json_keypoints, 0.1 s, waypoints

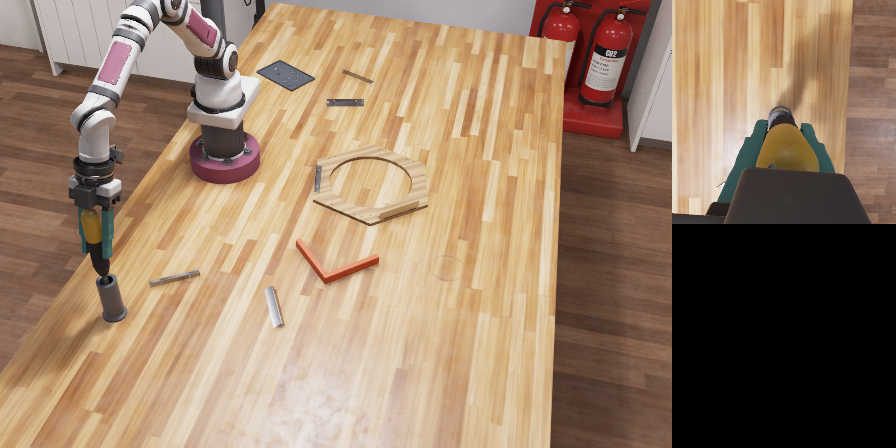R -36 -523 178, -3 -28 -96, -100 6 1, 31. Camera 603 -1361 1107, -17 73 -66, 97 25 2
{"arm": {"points": [-32.9, -489.2, 293.1, -10.6, -524.5, 177.7, -61.5, -521.5, 178.2]}}

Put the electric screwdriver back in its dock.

{"arm": {"points": [-33.3, -490.5, 281.1, -15.7, -522.9, 165.1, -56.9, -521.6, 165.8]}}
